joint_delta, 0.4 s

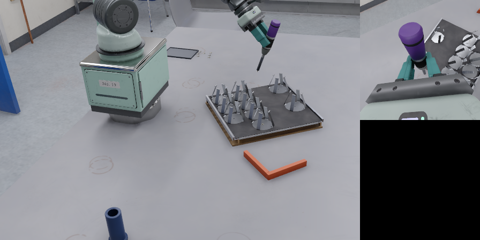R joints -52 36 -7 119 -90 31 -39, 436 238 210, 66 -13 -74, -20 -98 0, 33. Camera 714 -1230 812, -34 78 -52, 93 36 -7

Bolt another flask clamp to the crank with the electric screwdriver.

R551504441505312529627467
